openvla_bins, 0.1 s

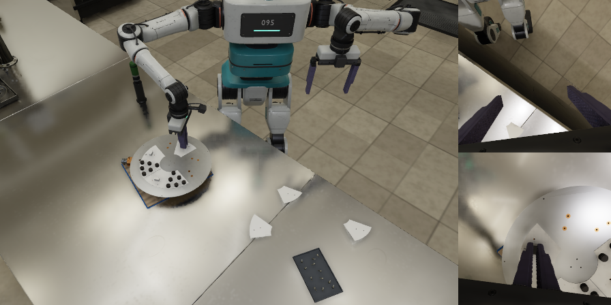R -179 -34 1303, -1 64 77, -21 75 -63, 7. L 353 -228 1186, -2 65 76, 100 -2 5, 128. Base. Camera 1025, 1 -65 -76

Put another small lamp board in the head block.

128 128 128 129 128 128 45 128 128 128 128 128 128 255 128 128 128
